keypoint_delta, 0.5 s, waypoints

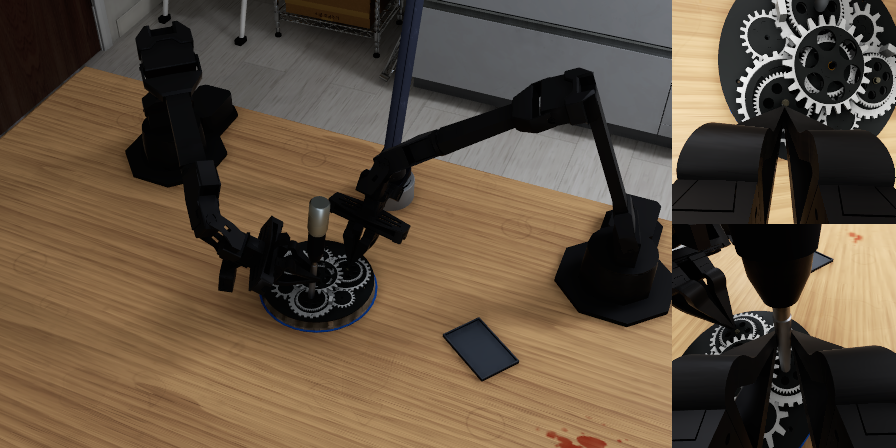R -57 1143 1101, 83 55 -5, -8 2 -100, 11. L 13 1188 1182, -30 92 -27, -88 -15 46, 0. Camera 1231, -1 68 73, 100 1 0

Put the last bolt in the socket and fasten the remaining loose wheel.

R506498456474502578494502601 L500500500496499503504500498
